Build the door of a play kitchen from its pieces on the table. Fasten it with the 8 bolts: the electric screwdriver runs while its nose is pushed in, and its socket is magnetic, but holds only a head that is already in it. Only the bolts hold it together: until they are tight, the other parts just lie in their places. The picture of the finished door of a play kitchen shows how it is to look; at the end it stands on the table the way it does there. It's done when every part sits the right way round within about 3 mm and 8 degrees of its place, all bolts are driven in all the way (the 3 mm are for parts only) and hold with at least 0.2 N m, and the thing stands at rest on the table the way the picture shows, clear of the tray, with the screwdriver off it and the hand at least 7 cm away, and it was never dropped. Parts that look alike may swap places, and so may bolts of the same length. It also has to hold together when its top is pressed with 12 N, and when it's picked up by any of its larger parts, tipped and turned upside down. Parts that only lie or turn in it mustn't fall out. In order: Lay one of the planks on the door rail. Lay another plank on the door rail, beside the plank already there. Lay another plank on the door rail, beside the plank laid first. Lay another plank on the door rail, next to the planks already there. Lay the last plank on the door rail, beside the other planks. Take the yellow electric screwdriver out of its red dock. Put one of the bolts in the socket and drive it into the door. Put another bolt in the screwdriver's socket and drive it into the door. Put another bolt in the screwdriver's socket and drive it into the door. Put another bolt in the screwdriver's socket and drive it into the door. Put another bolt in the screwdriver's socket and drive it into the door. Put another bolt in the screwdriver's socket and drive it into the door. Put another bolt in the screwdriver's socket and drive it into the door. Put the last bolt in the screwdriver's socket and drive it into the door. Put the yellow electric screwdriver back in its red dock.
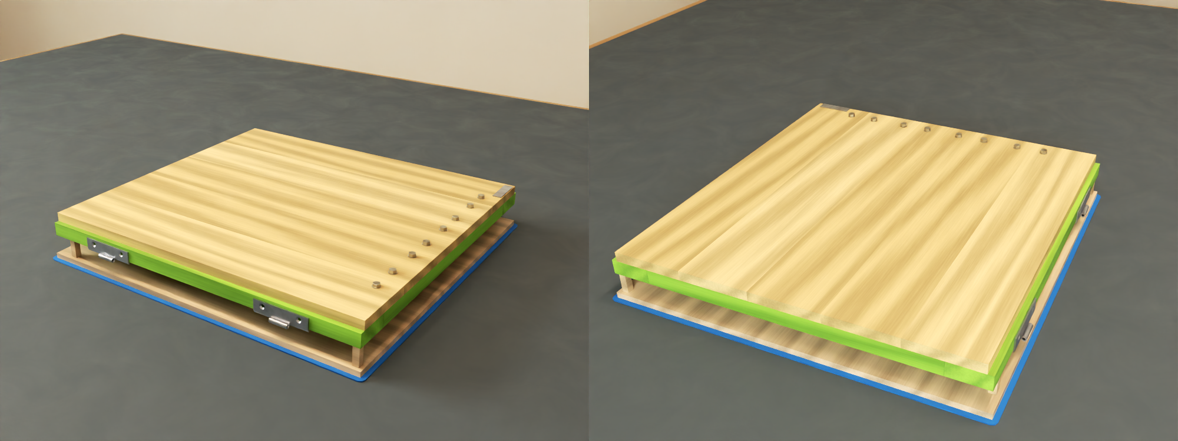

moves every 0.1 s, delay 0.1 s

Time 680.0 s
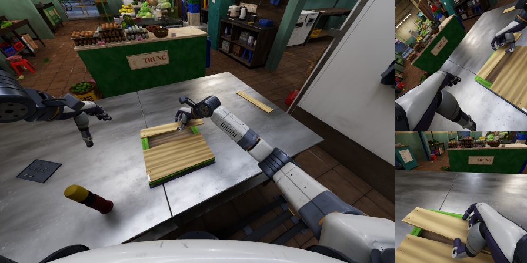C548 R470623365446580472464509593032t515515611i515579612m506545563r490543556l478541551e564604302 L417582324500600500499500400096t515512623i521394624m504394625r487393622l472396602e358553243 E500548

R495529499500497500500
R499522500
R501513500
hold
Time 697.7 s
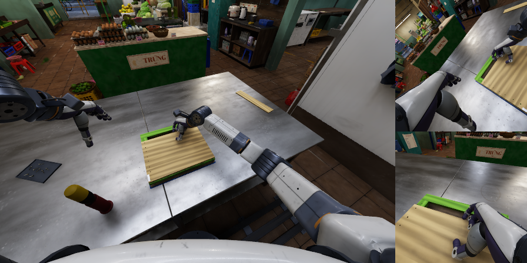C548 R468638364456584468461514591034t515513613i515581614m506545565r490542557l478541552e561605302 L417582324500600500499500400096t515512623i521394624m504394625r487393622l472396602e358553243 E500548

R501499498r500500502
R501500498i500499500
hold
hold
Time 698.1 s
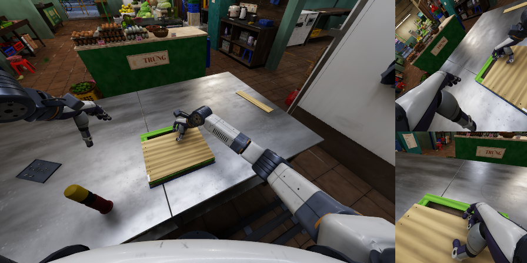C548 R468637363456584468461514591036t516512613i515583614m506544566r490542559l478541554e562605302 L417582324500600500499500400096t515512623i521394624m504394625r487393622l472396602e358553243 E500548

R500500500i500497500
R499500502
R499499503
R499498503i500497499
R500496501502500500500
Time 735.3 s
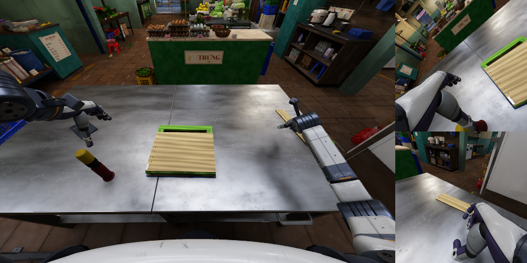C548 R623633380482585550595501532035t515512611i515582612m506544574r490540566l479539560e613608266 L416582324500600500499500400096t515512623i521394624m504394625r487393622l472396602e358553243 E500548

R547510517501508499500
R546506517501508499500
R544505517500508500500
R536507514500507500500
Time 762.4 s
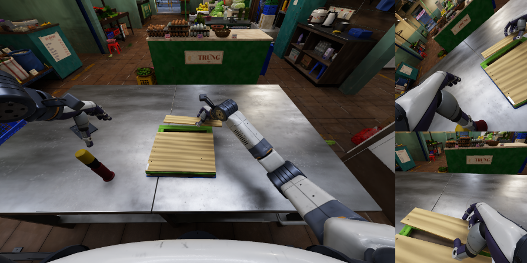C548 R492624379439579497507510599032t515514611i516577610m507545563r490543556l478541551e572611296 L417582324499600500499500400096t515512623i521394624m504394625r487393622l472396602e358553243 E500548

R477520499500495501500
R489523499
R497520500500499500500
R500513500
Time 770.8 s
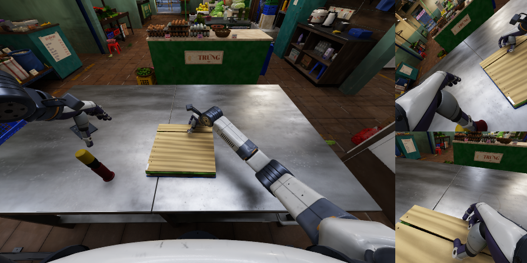C548 R485637379446584494503510599032t515514612i516577610m507545563r490543556l478541551e565612296 L417582324500600500499500400096t515512623i521394624m504394625r487393622l472396602e358553243 E500548

Rt501513497
hold
hold
R500500500
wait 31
Ri501490497
hold
hold
hold
hold
hold
hold
hold
hold
Ri501490498
hold
hold
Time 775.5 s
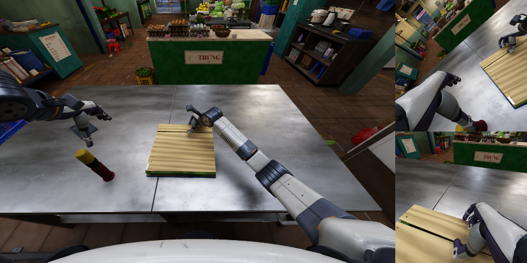C548 R485638379446584494503510599032t515514612i516577610m507545563r490543556l478541551e565612296 L416582324500600500499500400096t515512623i521394624m504394625r487393622l472396602e358553243 E500548

Rt501513496
hold
hold
Ri502489497
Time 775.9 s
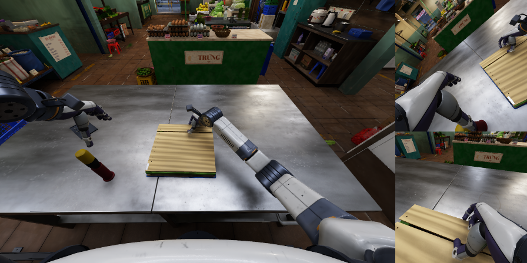C548 R485638379446584494503510599032t515514611i516578610m507545563r490543556l478541551e565612296 L416582324500600500499500400096t515512623i521394624m504394625r487393622l472396602e358553243 E500548

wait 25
R500500499
hold
R500501499t500507499i500494499
Rt500501500i500499500
Rt500498502i500502503
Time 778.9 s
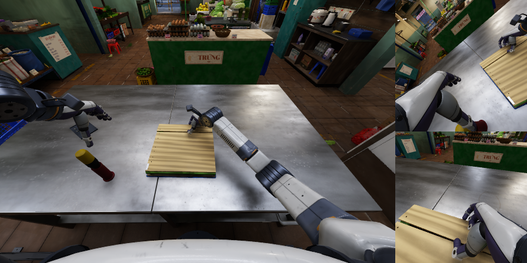C548 R485638378446584494503509599032t515514611i516578610m507545563r490543556l478541551e565612295 L416582324500600500499500400096t515512623i521394624m504394625r487393622l472396602e358553243 E500548

hold
hold
Rt499500501
hold
Ri500499501
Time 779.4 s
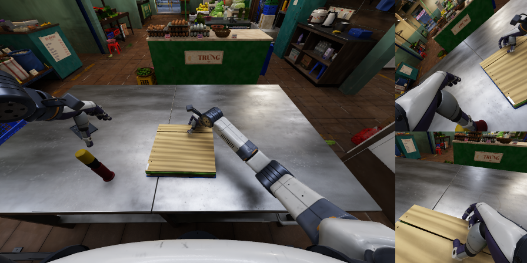C548 R486638378446584494503510599034t515513613i516580613m507545563r490543556l478541551e565612296 L416582324500600500499500400096t515512623i521394624m504394625r487393622l472396602e358553243 E500548

R500501499498499499500t499499501
R499502499496499499500
R499502498496499499500
R499502497497499500500t499498501
R499501497499499500500i499500501m500500501r500500501
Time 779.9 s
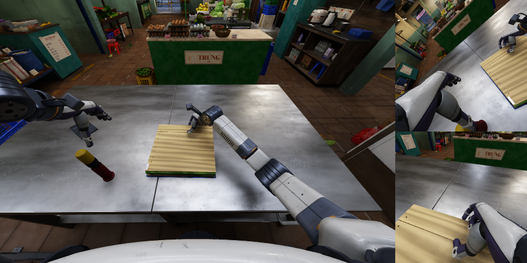C548 R486638378447584489502514599033t515514614i516580614m507545563r490544556l478541551e564611297 L416582324500600500499500400096t515512623i521394624m504394625r487393622l472396602e358553243 E500548

R500501497t499497500
R500501497t499497500
Ri500499500
Rt501500500
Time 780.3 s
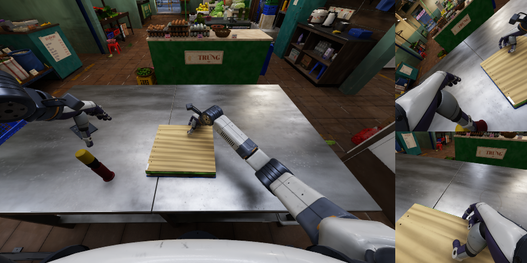C548 R486638377447584489502514599037t515512614i515581615m507545564r490544557l478541551e565611296 L417582324500600500499500400096t515512623i521394624m504394625r487393622l472396602e358553243 E500548

R500502498t501501500i500498500
R500501499i500497500
R500501502
R500500503
R500499502i500497500
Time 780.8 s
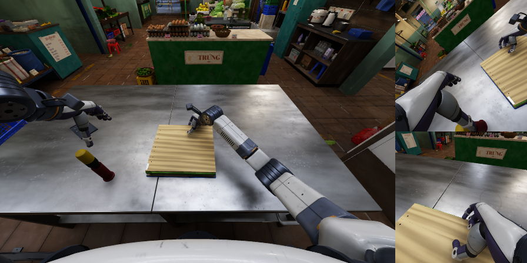C548 R486638378447584488501514599036t516512614i516580614m507545564r490544557l478541551e565611297 L416582324500600500499500400096t515512623i521394624m504394625r487393622l472396602e358553243 E500548

R500496501502500500500
R499493499505500500500
R497493498507500500500t501508493i499503500m500499511r500497510l500498509
R493496498507500500500t501511492i499504500
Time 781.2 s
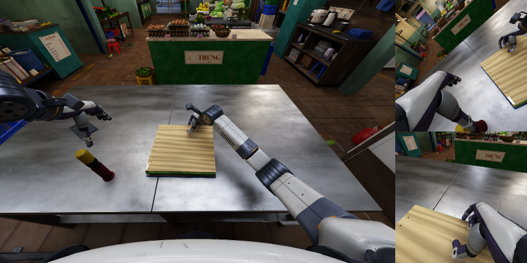C548 R485636377447584492501510599034t516512614i516578614m507545564r490543557l479541551e565611296 L416582324500600500499500400096t515512623i521394624m504394625r487393622l472396602e358553243 E500548

R490499500505500500500r500498507
R489501500504500500500t501506498i500502500l500500502
R491502501t500501500
R495503500
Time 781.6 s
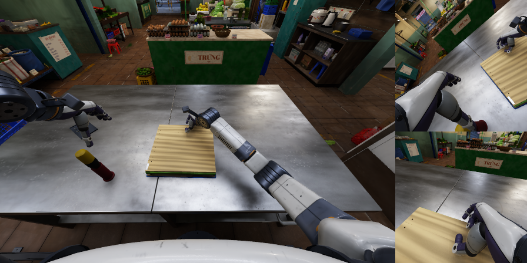C548 R481636378447585498501503600025t517524607i515583614m506544575r490540566l479539560e563613295 L417582324500600500499500400096t515512623i521394624m504394625r487393622l472396602e358553243 E500548

Rt500499500
R500501500
hold
Rt499496500i500499500
Rt500500499i501494499m500500498r500500499l500500499
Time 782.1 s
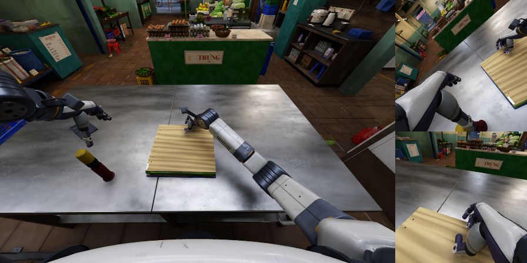C548 R481636378447585498501503600026t517522607i515583614m506544575r490540566l479539560e563613295 L417582324500600500499500400096t515512623i521394624m504394625r487393622l472396602e358553243 E500548

Rt500505498i501489498m500500497r500500497l500500497
Rt501509497i502486497m500500497l501500497
Ri501491498m500500497r500500497
R500501500t500504499m500500497r500500497l501501498
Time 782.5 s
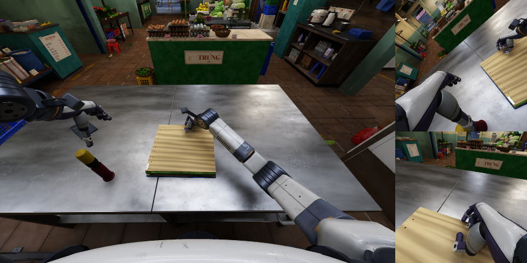C548 R481636378447585498501503600013t517529604i517569612m507544571r490540563l479539557e563613295 L417582324500600500499500400096t515512623i521394624m504394625r487393622l472396602e358553243 E500548

R500503500t500498501i500499496m500500503r500500502l500500502
R500506500r500500504l500500502
R500507500t500497502
R500507500501500500500l500500502
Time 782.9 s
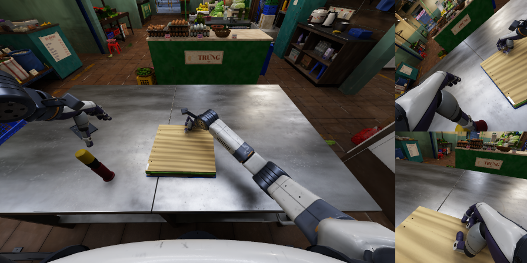C548 R481638378447585498501503600014t517527605i517568608m507544574r490540565l479540558e563614294 L416582324500600500499500400096t515512623i521394624m504394625r487393622l472396602e358553243 E500548

R500506500
R500506500
hold
hold
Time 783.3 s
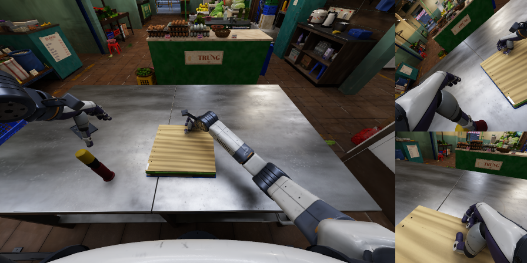C548 R481639378447585500501501600014t517527606i517567607m507544574r490540566l479539560e563614294 L416582324500600500499500400096t515512623i521394624m504394625r487393622l472396602e358553244 E500548

R500505500
Rt500500501i500500501
hold
Rr500500501
Rt500499501
hold
Re487510490
Ri499501501
R500505499
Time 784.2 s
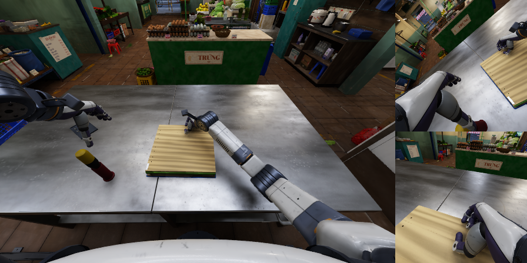C548 R481639378447585500501501600014t518526606i517567607m507544574r490540567l479539560e559617292 L416582324500600500499500400096t515512623i521394624m504394625r487393622l472396602e358553244 E500548

Ri499501502
Rr500500499
R500503499
R500502499i499502501
R500498500
R500493500t499495499i499507500
